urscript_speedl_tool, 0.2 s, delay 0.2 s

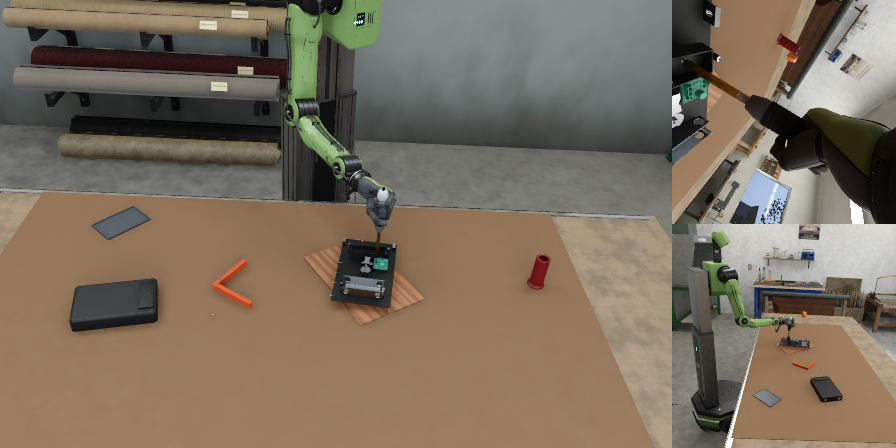R 159 985 1329, -11 11 -99, 99 2 -10, 0, tips 35 63 103, 20 37 68, 5 37 67, -9 34 61. Base. Camera 1953, 3 60 80, 100 -4 0

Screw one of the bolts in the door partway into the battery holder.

speedl(in_tool([0.000, 0.000, 0.000, 0.00, 0.00, 0.00]), a=5)
rq_move(255)
set_thumb([0.000, 0.000, 0.000])
set_index([0.000, 0.000, 0.000])
set_middle([0.000, 0.000, 0.000])
set_ring([0.000, 0.000, 0.000])
set_base([0.000, 0.000, 0.00])
